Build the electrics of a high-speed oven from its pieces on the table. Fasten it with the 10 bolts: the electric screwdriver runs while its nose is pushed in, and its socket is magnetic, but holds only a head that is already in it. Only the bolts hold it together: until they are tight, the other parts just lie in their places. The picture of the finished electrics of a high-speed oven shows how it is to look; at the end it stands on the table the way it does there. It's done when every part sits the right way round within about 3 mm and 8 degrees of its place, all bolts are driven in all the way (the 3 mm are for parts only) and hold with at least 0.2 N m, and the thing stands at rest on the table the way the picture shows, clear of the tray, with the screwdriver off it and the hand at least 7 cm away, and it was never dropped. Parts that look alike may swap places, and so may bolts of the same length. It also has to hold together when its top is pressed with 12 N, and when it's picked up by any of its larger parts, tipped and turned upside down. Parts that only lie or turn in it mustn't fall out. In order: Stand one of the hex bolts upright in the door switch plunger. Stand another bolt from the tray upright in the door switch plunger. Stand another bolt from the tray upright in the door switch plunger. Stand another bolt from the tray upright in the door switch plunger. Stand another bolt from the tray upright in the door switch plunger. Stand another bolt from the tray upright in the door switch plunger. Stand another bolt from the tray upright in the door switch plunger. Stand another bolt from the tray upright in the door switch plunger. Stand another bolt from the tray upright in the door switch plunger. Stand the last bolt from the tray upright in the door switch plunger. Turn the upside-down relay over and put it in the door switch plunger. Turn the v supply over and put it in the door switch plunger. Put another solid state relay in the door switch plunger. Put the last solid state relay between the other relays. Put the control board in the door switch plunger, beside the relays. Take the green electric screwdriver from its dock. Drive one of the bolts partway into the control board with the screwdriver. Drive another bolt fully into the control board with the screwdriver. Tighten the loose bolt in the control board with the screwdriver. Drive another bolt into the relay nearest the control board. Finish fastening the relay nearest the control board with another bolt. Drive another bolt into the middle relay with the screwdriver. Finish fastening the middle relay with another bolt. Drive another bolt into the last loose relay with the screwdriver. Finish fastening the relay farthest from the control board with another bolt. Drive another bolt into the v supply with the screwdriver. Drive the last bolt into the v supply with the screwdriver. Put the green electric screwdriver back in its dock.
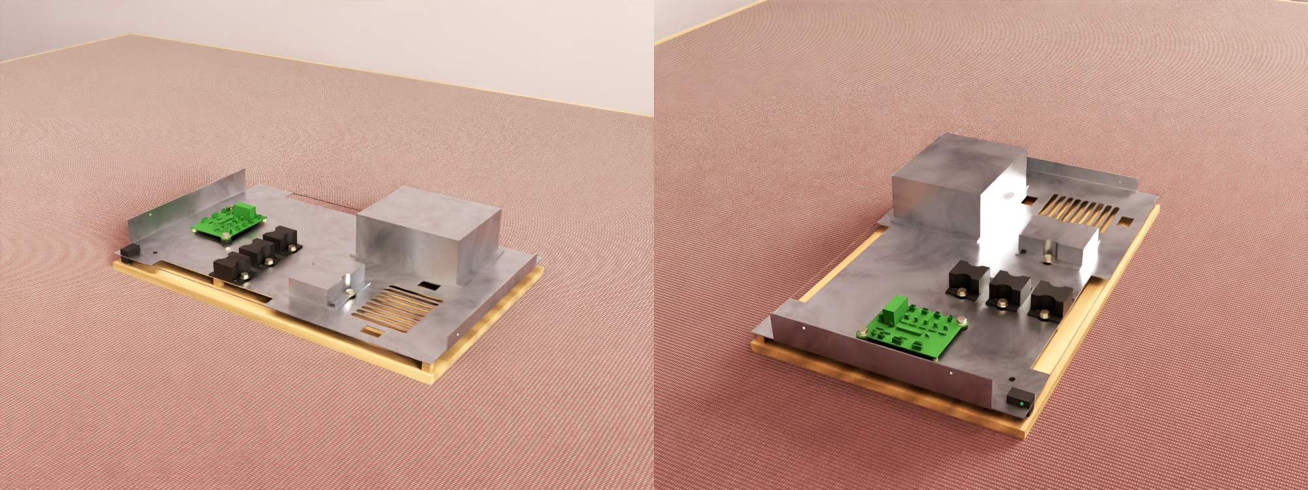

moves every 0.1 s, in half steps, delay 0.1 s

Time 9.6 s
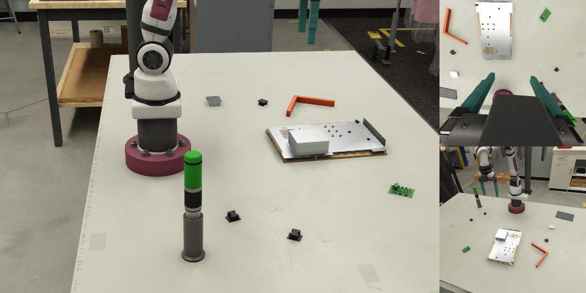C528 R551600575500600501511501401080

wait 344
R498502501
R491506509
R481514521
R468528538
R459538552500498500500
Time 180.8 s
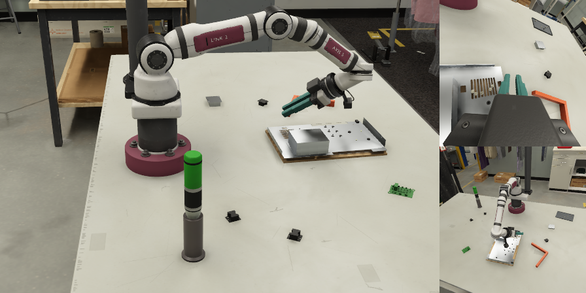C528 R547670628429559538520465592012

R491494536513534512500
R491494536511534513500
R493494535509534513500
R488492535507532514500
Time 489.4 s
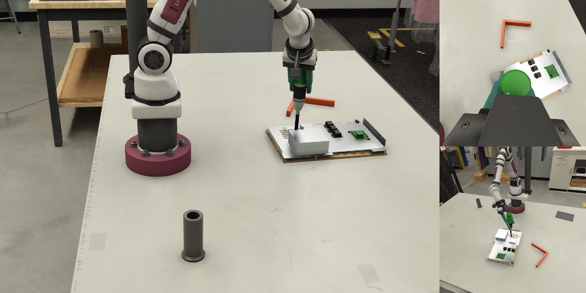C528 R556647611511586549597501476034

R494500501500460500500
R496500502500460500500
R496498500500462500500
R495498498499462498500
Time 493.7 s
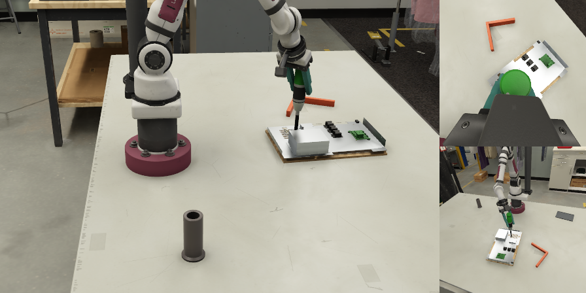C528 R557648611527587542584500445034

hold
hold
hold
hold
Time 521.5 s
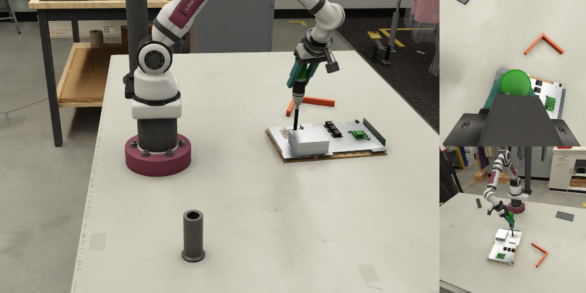C528 R554643615481586547593500537034

R557468507500506500500
R576474509500508500500
R586484511501508497500
R589494512501510497500
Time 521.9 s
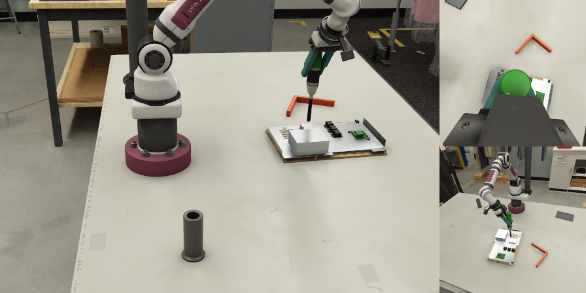C528 R568636616482587547594502533034

R586502511501510497500
R580506512501508497500
R570508510501508497500
R559510506501508497500
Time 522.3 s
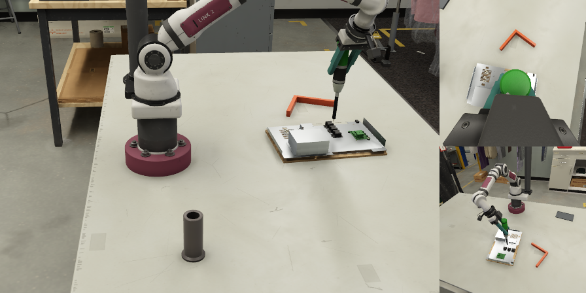C528 R585637619485587547596501528034

R545516504
R530520503
R516518501
R506512499
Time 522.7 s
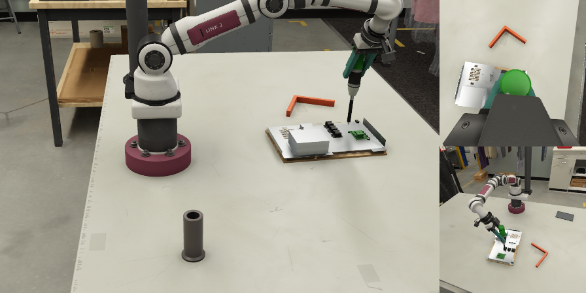C528 R593640620487587548597501525033

R502506499
hold
R500498500
hold
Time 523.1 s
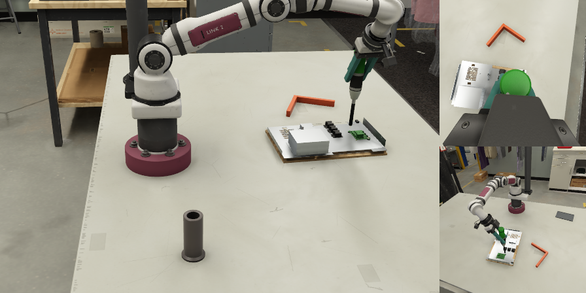C528 R594642620487587548597500525034

hold
hold
hold
hold
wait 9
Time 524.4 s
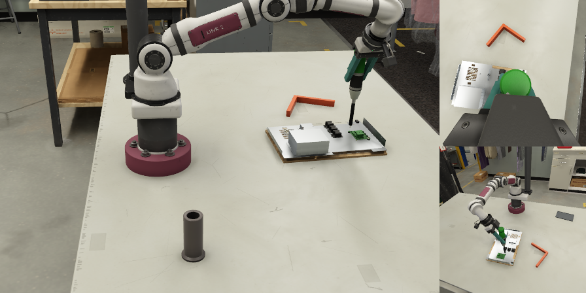C528 R594642620487587548597500525034

hold
hold
hold
hold
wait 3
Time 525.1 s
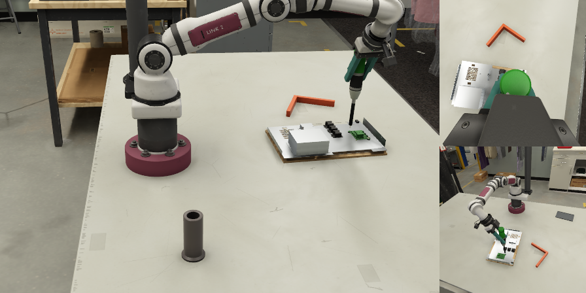C528 R594642620487587548597500525034

hold
hold
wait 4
R499502498
R499506498
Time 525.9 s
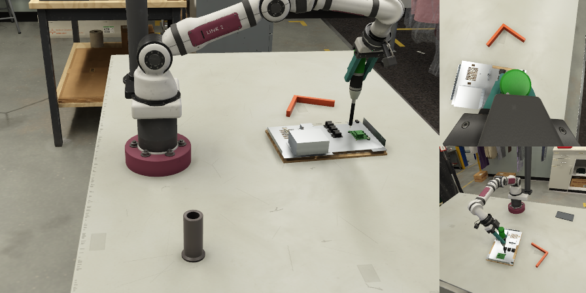C528 R594642619487587548597500525034

R500508500
R502510499
R502508499
R502506499
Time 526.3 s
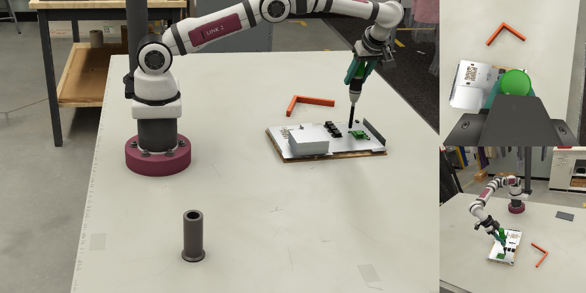C528 R594644619487587548597500525034

R500504500
hold
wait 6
R500500500
hold
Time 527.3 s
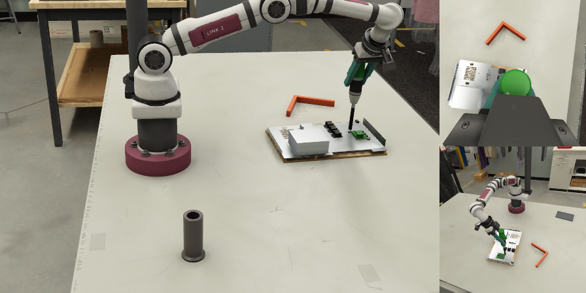C528 R594645620487587548597500525034

R499502498
R499502498
R500500500
R500500500
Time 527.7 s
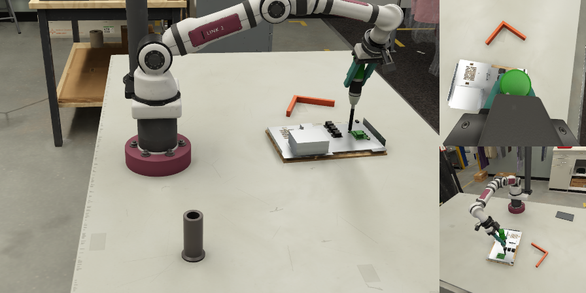C528 R594646619487587548597500525034

hold
hold
hold
hold
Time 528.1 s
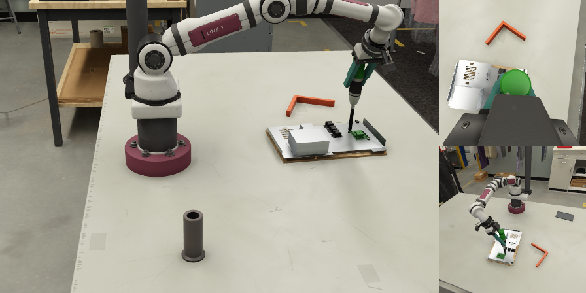C528 R594646619487587548597500525034

hold
hold
R500502500
hold
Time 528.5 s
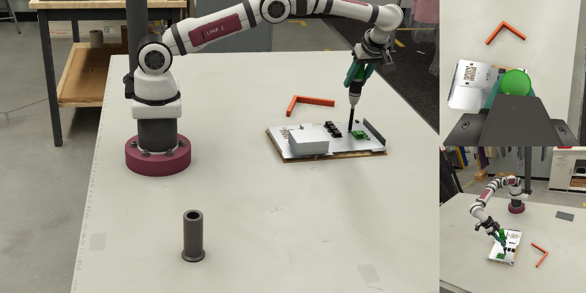C528 R594646619487587548597500525034

R500504500
R500506500
R501508502
R501508502
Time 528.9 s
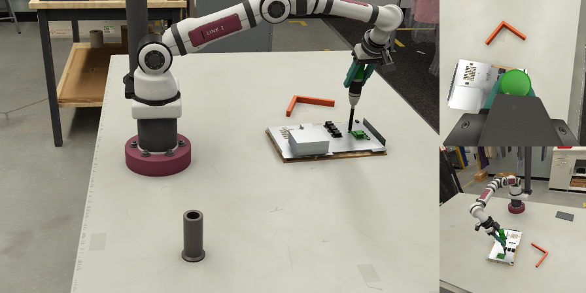C528 R594646619487587548597500525034

hold
R500506500
hold
hold
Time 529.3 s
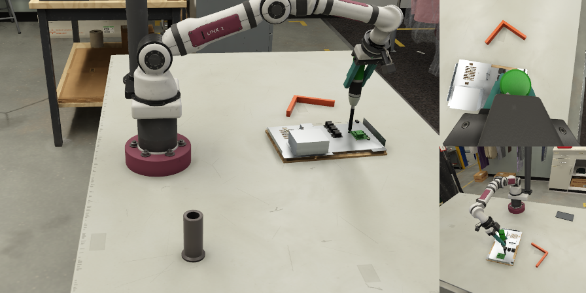C528 R594647620487587548597500525034

R500506500
hold
hold
R500506500
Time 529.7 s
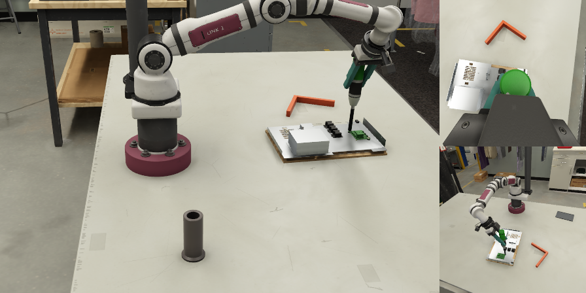C528 R594647620487587548597500525034

hold
R500506500
hold
hold
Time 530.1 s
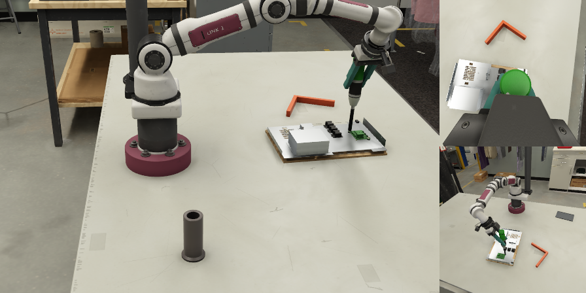C528 R594647619487587548597500525034

hold
R500506500
hold
hold
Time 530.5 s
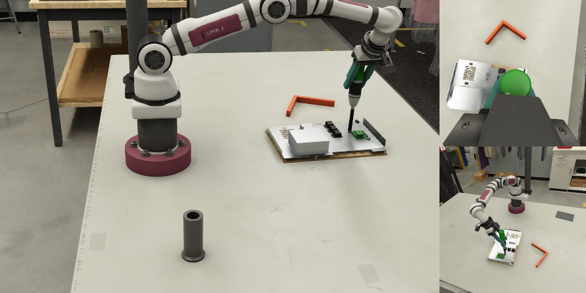C528 R594647619487587548597500525034

hold
R501506502
hold
R500506500
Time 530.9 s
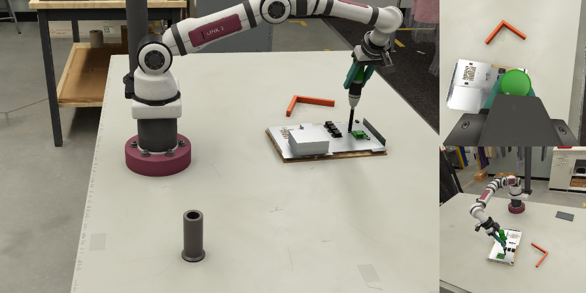C528 R594647620487587548597500525034

hold
R502506499
hold
hold
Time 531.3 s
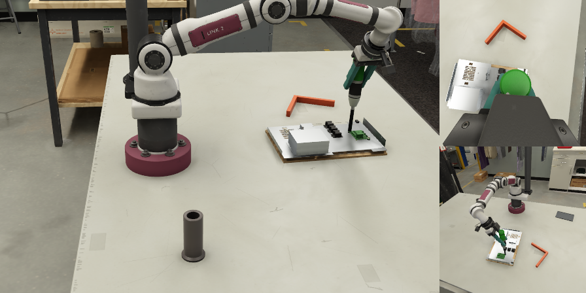C528 R594647619487586549597501525034

R500506500
hold
hold
hold
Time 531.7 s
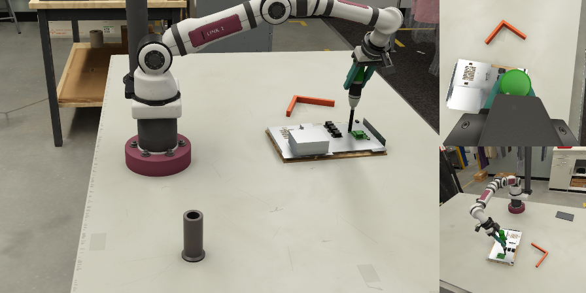C528 R594647619487586549597500525033

hold
hold
hold
hold
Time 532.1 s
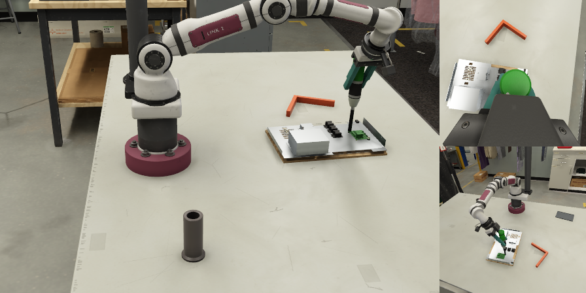C528 R594647619487587548597500525033

hold
hold
hold
R500502500
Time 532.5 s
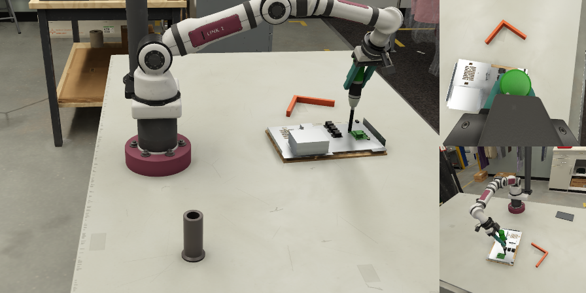C528 R594647619487587548597500525033

R501496502
R499486503
R501476502500504500500
R507462496500510500500
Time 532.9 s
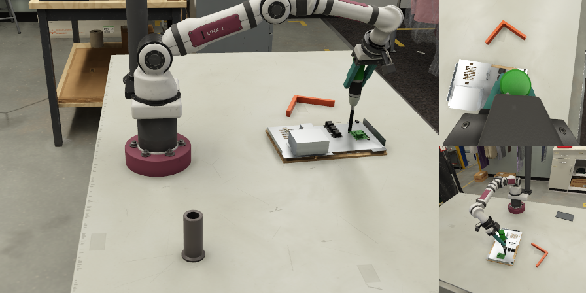C528 R594646620487587548597500525033

R516462487500516500500
R524470477502526499500
R534482470502532499500
R538490465500532500500
